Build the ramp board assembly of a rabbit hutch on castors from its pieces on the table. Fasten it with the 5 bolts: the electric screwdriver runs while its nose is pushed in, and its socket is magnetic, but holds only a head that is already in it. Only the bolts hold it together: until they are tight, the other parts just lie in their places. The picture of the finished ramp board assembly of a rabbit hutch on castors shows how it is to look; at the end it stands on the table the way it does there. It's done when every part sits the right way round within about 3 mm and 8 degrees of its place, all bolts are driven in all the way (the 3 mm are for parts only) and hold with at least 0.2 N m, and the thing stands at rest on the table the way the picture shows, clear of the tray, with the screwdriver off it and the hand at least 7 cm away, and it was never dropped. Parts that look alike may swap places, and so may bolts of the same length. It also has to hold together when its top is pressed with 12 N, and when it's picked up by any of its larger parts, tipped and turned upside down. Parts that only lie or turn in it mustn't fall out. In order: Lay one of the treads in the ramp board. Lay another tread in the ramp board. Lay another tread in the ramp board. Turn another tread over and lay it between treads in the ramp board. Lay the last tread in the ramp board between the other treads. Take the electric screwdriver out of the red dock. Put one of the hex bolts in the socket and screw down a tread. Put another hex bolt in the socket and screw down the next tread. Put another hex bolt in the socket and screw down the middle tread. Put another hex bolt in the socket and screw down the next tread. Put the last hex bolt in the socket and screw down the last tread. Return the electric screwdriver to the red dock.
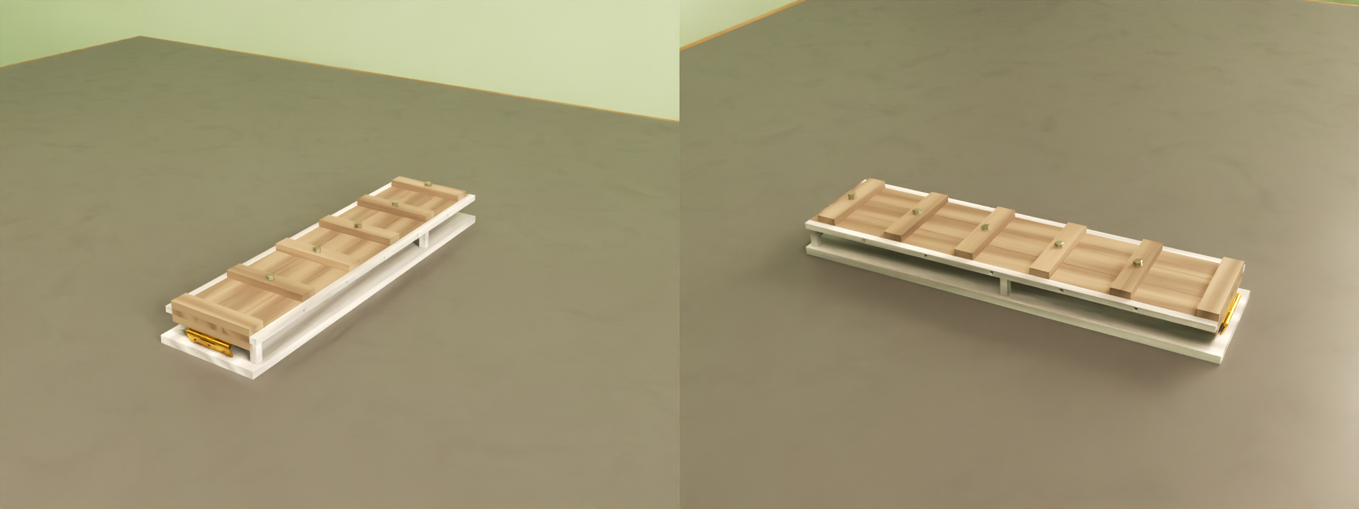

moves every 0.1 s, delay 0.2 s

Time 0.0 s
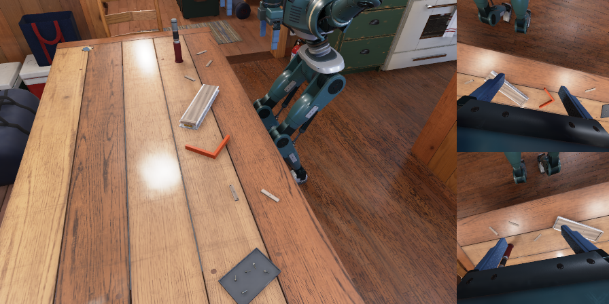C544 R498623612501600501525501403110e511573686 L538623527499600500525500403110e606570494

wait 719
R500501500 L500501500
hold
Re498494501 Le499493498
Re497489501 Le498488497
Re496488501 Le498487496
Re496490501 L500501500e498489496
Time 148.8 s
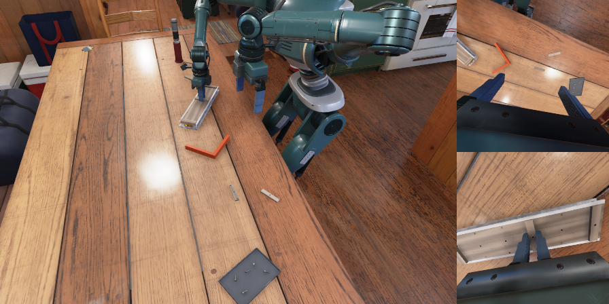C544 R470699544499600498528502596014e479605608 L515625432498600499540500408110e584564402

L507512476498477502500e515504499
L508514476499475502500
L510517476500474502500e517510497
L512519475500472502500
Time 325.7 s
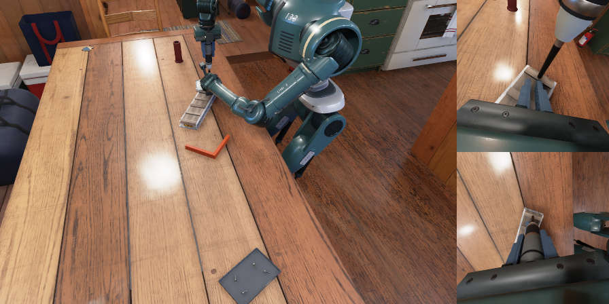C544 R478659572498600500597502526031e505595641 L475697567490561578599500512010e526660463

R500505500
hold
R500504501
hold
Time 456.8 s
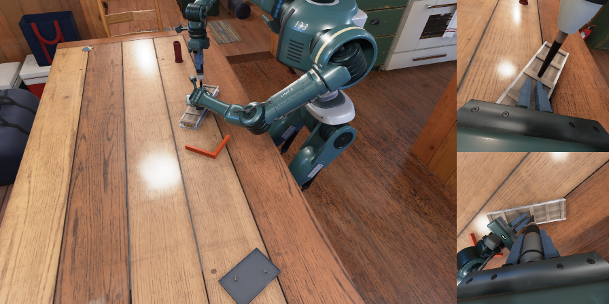C544 R470657544499600499524501597031e499594613 L467697539493561579600500509010e522649442

R500502500
R500504500
R500506500
hold
hold
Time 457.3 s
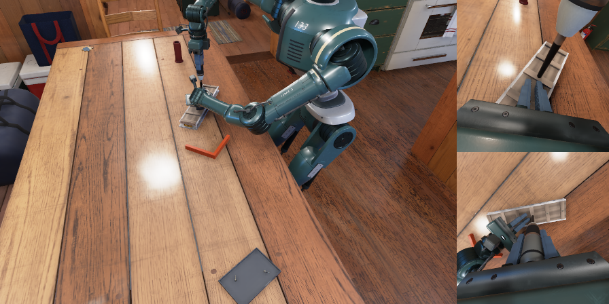C544 R470658544499600499524501597031e499594613 L467697539492561579600500509010e522649442

R500504501
hold
hold
R500505500
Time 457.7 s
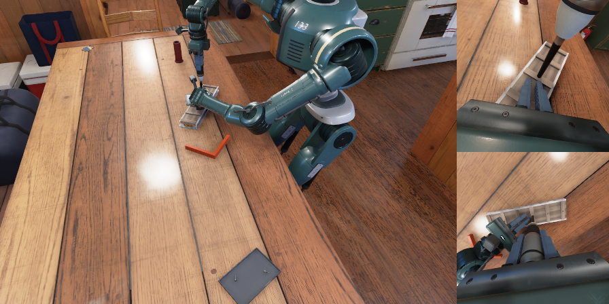C544 R470658544499600499524501597031e499594612 L467697539492561579600500509010e522649442

hold
hold
hold
hold
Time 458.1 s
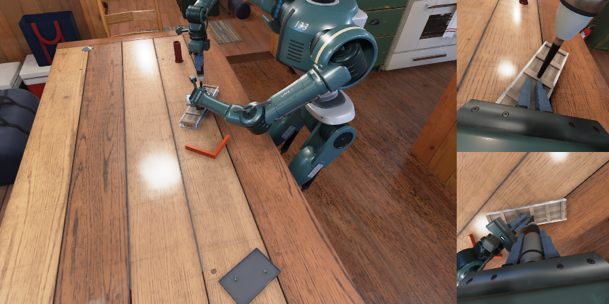C544 R470659544499600500524501597031e499595612 L468697539492561579600500509010e522649442

hold
hold
hold
hold
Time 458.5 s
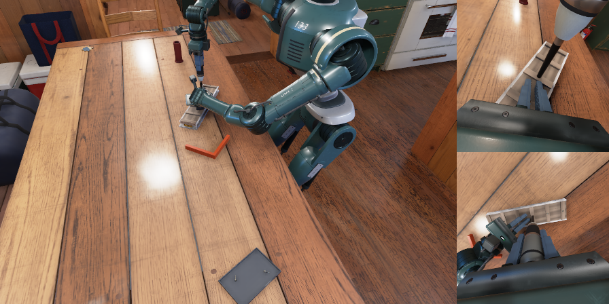C544 R470659544499600500524501597031e499595612 L468697539492561579600500509010e522649442

hold
hold
hold
R500505500
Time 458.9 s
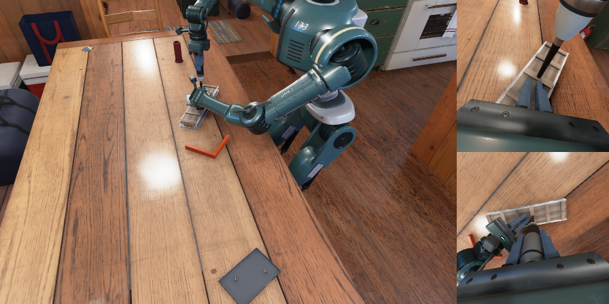C544 R470659544499600500524501597031e499595612 L468697539492561579600500509010e522649442

hold
hold
hold
hold
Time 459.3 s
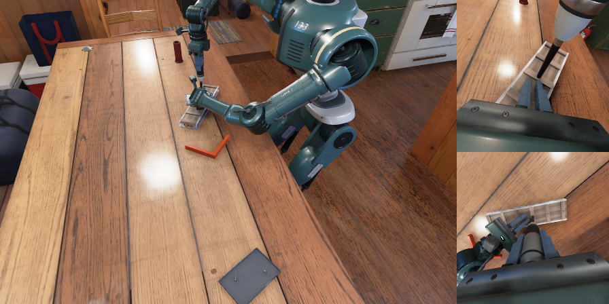C544 R470659544499600500524501597031e499595612 L468697539492561579600500509010e522649442

hold
hold
hold
hold
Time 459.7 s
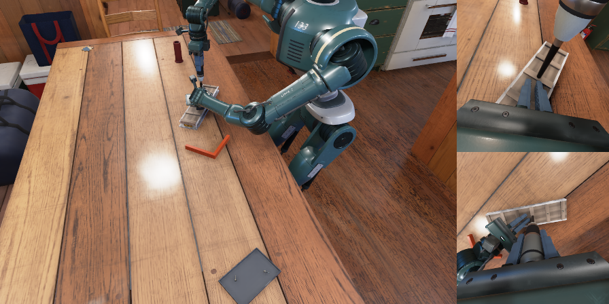C544 R470659544499600500524501597031e499595612 L468697539492561579600500509010e522649442

R500505501
hold
hold
hold
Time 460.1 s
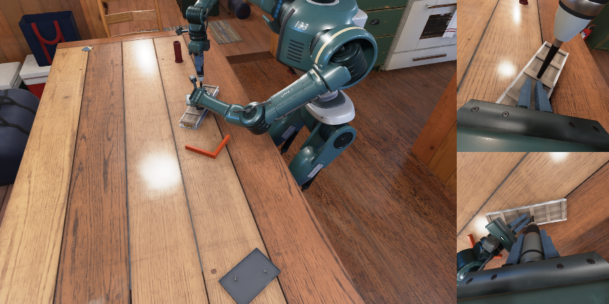C544 R470659544499600500524501597031e499595612 L468697539493561579600500509010e522649442

hold
hold
hold
hold
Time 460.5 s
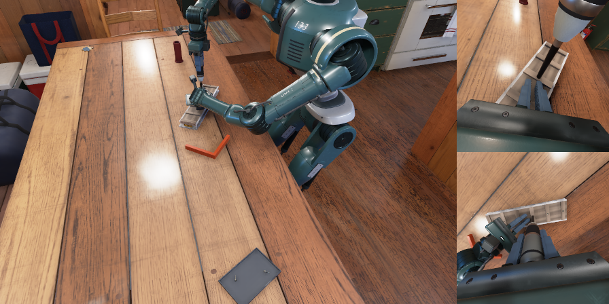C544 R470659544499600499524501597031e499595613 L468697539493561579600500509010e522649442

hold
hold
R500505500
hold
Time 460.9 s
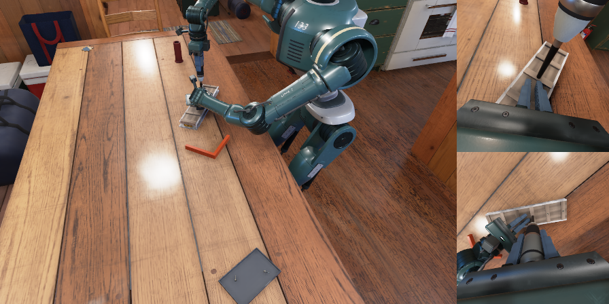C544 R470659544499600499524501597031e499595613 L468697539493561579600500509010e522649442

hold
hold
hold
hold
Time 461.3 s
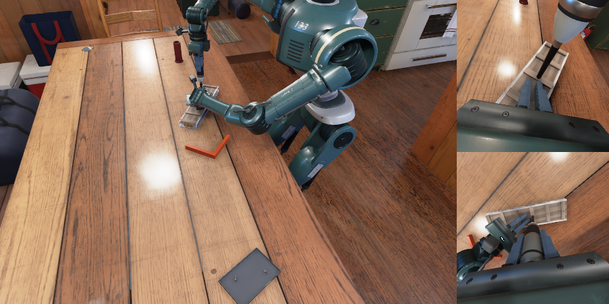C544 R470660544499600500524501597031e499595612 L468697539493561579600500509010e522649442

hold
hold
hold
R500505500
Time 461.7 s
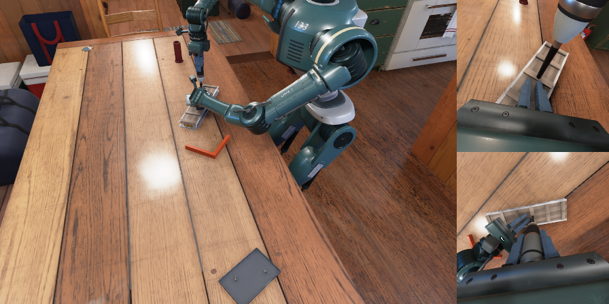C544 R470660544499600500524501597031e499595612 L468697539493561579600500509010e522649442

hold
hold
hold
hold
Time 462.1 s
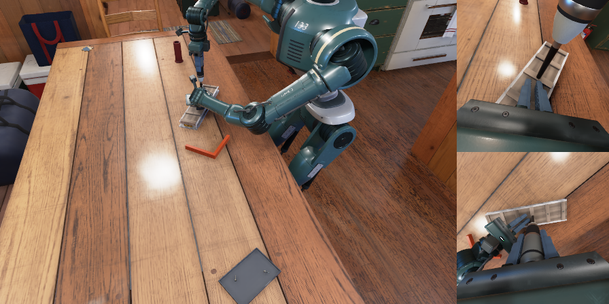C544 R470660544499600500523501597031e498595612 L468697539493561579600500509010e522649442

hold
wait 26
R500500500
R500495500
R500492500e502494501
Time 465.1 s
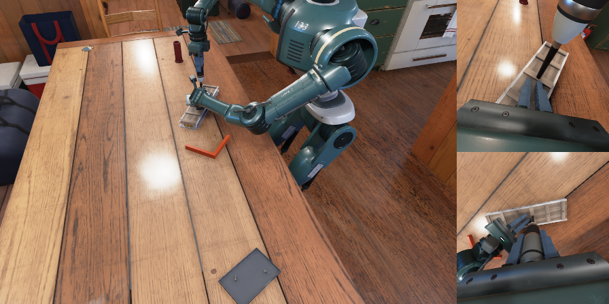C544 R470660544499600500524501597031e498595612 L468697539493561579600500509010e522649442

R500487500
R500481500
R500480500
R499484500
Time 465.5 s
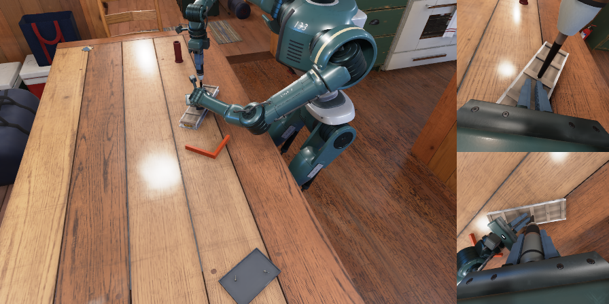C544 R470657544499600499524501597031e499593613 L467697539493561579600500509010e522649442

R500490500
R500495500
hold
hold
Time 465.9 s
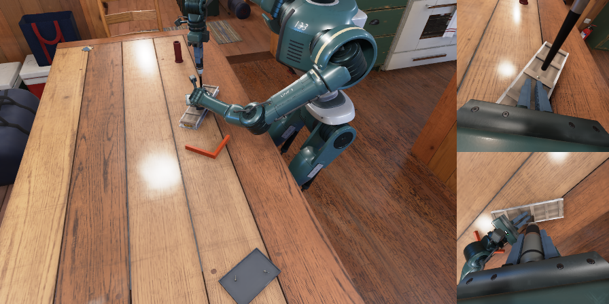C544 R470650544499600499524501597031e500591613 L467697539493561579600500509010e522649442

hold
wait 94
R500498498 L501501499
R501496492 L501493499
R502493483 L502485494499499499504
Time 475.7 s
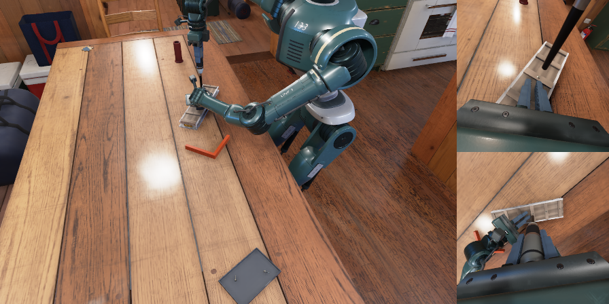C544 R470650544499600499524501597031e500591613 L467697539493561579600500509010e522649442

R505488472 L505479484498498498500
R507484464 L508482470496496497497
R508483460e483483468 L512490458494494495500
R507483460 L515498451493492494500e508484454
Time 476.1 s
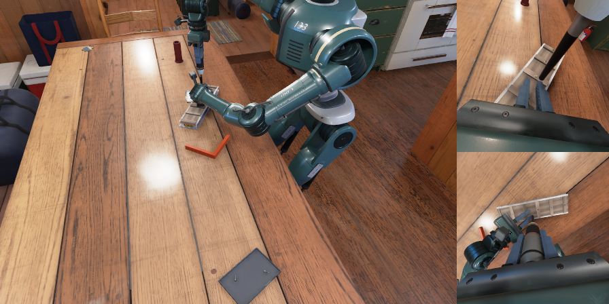C544 R472646535499600499524501597031e496589608 L469691535492564577599498512013e521646436

R507483464 L516501449493492494500
R505486471 L515501449493492494500
R503491481 L515501448493492494500
R502495489 L515501449493493494500
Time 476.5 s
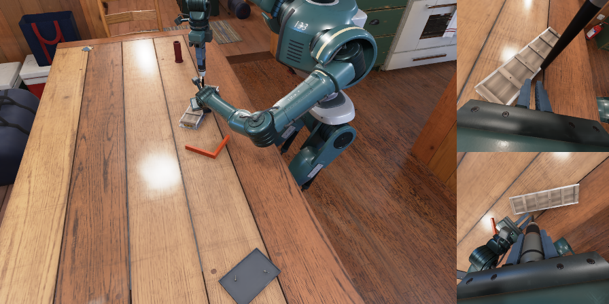C544 R475639519499600499524501597031e489582594 L475689513489572569597492524011e524639417

R501497496 L515501448493493493500
L515501448493492493500
L515501448493492494500
L515501447492492494500
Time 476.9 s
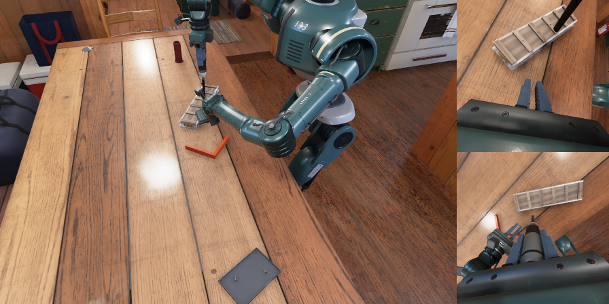C544 R475637514499600499524501597031e487580588 L481689491488579560592487536011e533634401

L515501448492493494500e524483475
L515501448493493494500
L515500449493492494500
L515501448493492494500
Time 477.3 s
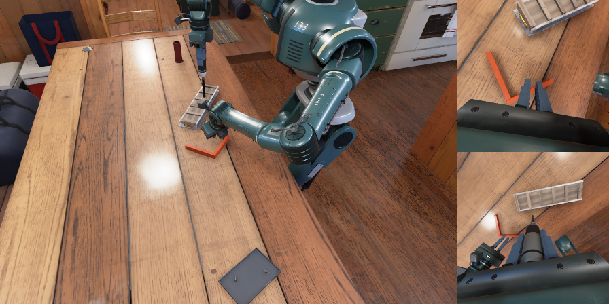C544 R475637515499600499524501597031e487580589 L488690468488586549586484549011e544627388

L516501448493492493500
L516501449493492493500
L515500449493492494500
L514499449493493494500
